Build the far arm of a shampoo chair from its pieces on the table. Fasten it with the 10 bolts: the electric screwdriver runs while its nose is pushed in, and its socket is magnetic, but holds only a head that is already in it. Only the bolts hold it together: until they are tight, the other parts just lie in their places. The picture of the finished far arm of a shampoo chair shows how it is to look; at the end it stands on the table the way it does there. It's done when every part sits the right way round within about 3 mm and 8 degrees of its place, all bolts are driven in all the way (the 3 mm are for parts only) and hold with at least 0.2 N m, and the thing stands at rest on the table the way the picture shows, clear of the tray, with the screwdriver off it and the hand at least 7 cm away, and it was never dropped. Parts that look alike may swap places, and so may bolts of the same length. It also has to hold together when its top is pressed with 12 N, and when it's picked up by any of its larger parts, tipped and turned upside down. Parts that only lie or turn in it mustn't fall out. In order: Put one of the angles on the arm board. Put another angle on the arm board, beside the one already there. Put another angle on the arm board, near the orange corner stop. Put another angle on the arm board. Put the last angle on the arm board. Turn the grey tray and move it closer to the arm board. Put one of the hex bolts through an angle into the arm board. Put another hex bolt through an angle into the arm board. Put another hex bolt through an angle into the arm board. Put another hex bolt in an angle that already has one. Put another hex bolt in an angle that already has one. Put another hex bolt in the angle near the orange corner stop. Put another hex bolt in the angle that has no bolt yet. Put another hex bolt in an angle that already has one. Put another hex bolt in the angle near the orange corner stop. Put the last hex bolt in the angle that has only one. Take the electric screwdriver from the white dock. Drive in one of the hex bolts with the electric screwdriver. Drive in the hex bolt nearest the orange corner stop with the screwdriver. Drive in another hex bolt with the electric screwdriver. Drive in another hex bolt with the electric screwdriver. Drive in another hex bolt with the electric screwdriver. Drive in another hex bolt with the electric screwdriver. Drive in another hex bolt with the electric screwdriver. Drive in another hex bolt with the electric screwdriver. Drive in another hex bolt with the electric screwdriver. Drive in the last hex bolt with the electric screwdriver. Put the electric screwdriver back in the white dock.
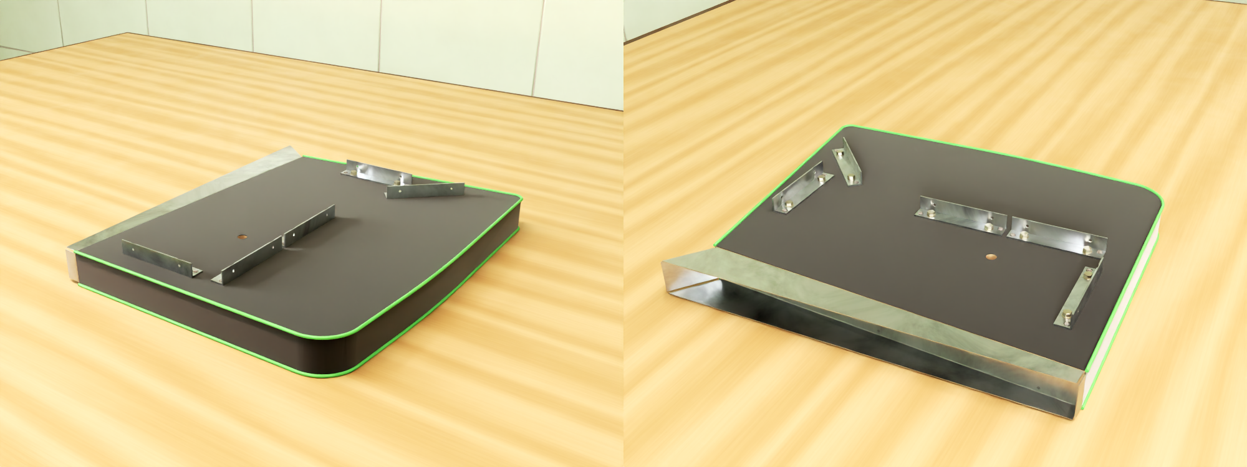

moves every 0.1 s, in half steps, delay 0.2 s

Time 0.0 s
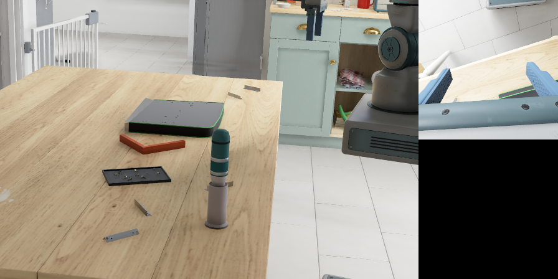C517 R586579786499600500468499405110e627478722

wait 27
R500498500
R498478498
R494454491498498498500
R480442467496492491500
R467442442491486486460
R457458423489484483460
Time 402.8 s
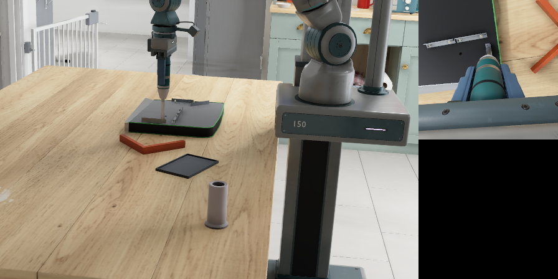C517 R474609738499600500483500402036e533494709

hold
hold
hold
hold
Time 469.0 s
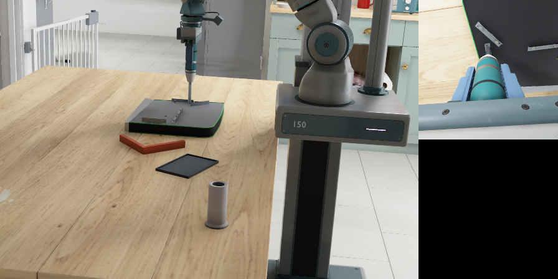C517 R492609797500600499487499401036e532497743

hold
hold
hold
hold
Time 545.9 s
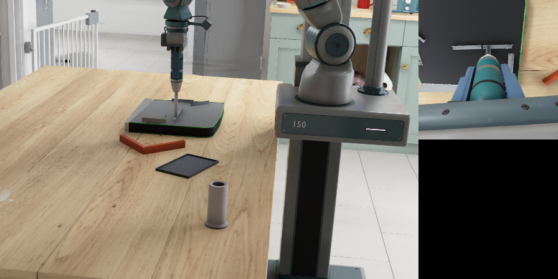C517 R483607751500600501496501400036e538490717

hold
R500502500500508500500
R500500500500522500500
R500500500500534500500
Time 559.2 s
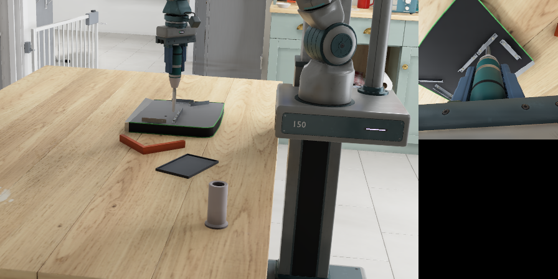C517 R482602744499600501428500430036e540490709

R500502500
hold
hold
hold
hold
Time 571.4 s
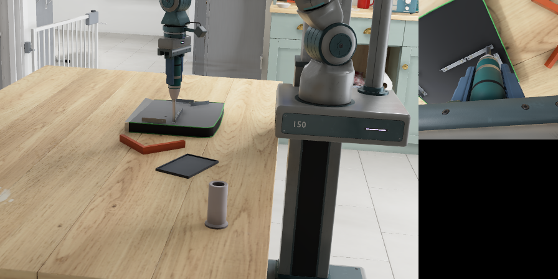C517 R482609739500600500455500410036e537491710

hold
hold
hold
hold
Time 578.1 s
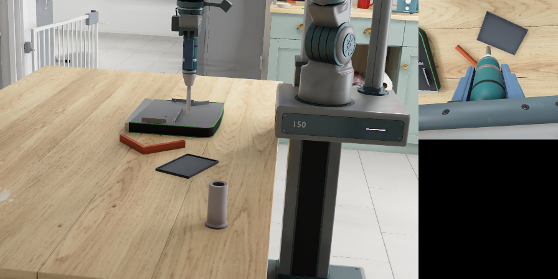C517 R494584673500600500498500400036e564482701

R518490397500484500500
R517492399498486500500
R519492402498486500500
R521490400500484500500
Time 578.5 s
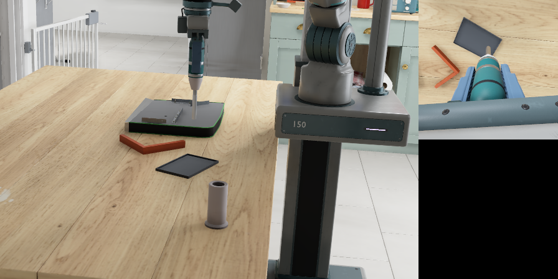C517 R499582651500600500510500400036e564484694

R521492398500482500500
R520496396500484500500
R518496397498484502500
R517496399498484502500
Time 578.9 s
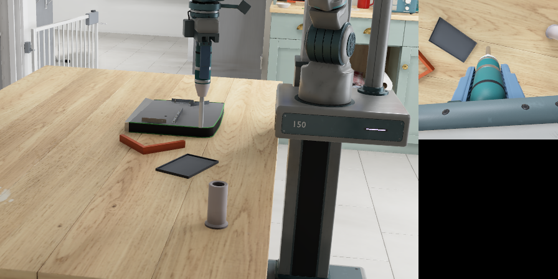C517 R503581630500600500522500402036e563488684

R519496402500482500500
R521498402500482500500
R519502402498482500500
R518506404498482500500
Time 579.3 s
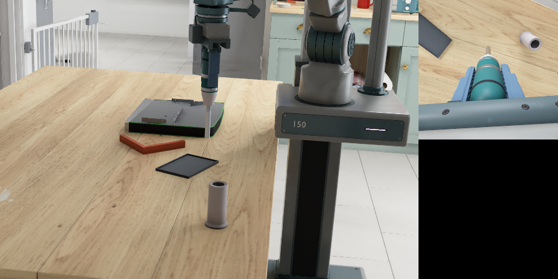C517 R506580611500600500532500405036e561494672

R518510404500480502500
R520520406500478502500
R520528416498476500500
R511528449498484500500
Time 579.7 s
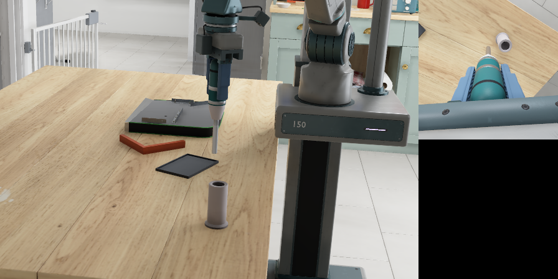C517 R511582587499600500547500412036e558505659

R502520480
R500508500
R500502502
hold
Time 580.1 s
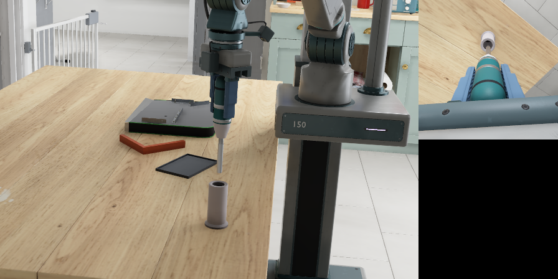C517 R513588578499600499555500417036e556514651

hold
R500496502
hold
hold
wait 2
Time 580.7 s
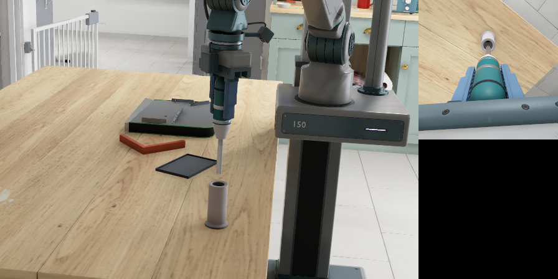C517 R513588578499600499555500416036e556514651

hold
R500502500
R500512500
R500530500
R500548500
R502562500
R502574500
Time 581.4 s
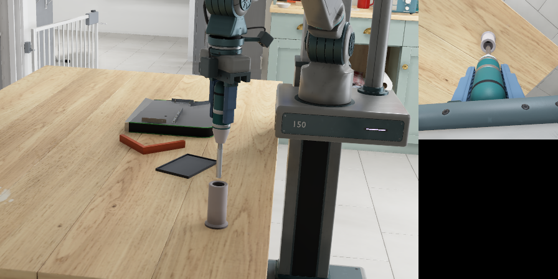C517 R513590578499600499555500416036e556514651

R500572500
R500560502
R500542502
R502526500
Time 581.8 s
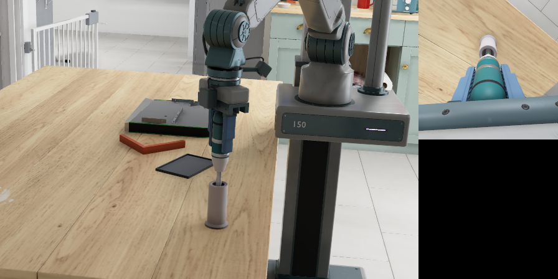C517 R513607578499600499555500416036e555519648

R502514500
R502506500
R500500500
hold
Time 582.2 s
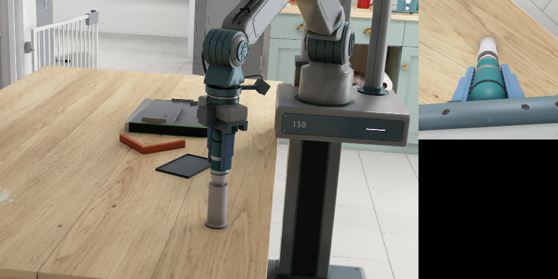C517 R513614578499600499555500416036e554522646

R500498500
hold
hold
R500500500500500500520
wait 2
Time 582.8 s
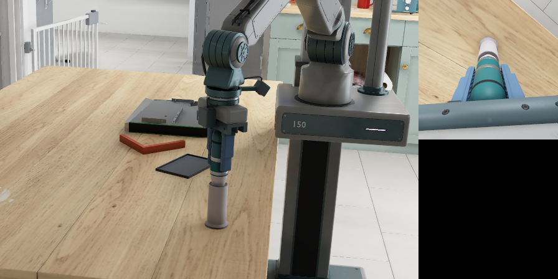C517 R513615578499600499555500416036e554522646

hold
R500498500
R500492500
R500476500
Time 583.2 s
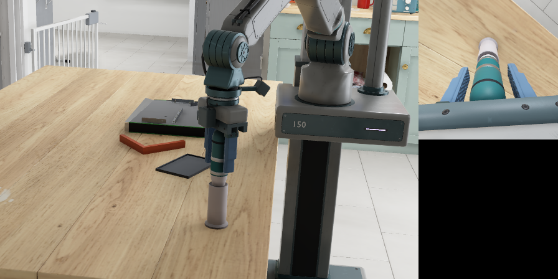C517 R513615578499600499555500416056e554522646

R500446500
R500422500
R502412502
R500414500
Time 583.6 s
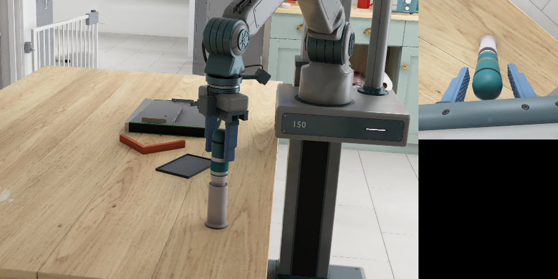C517 R513607578499600499555500416056e555520647

R500424500
R500442500
R500466500
R500484500
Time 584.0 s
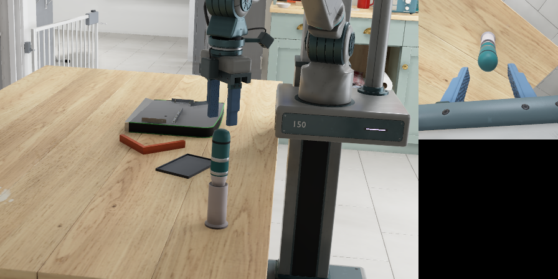C517 R513589578499600499555500416056e556514651

hold
hold
hold
hold
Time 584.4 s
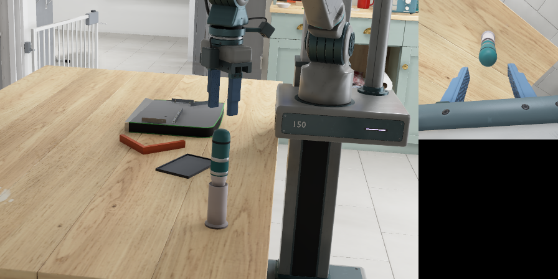C517 R513586578499600499555500416056e557513652

hold
hold
hold
hold
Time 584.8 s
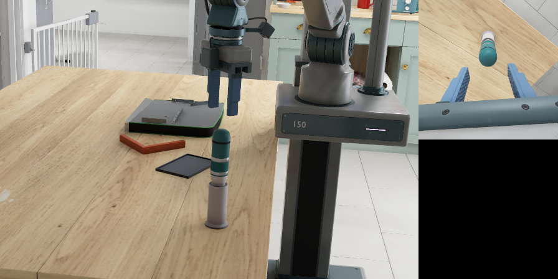C517 R513586578499600499555500416056e557513652

hold
hold
hold
hold
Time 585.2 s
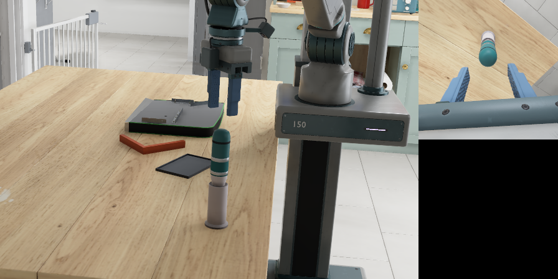C517 R513586578499600499555500416056e557513652

done
